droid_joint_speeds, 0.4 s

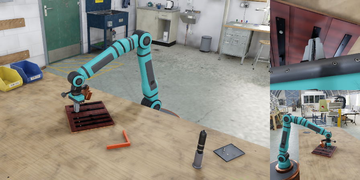R joints 20 10 106 -1 62 169, 690 -235 38, 1 -3 -100, -15 -99 3, 6. Base. Camera 1671 808 858, -77 -47 -43, -54 84 5

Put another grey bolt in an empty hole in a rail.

[0.00, 0.00, 0.00, 0.00, 0.00, -0.01, 0.81, 0.000, 0.000, 0.000]
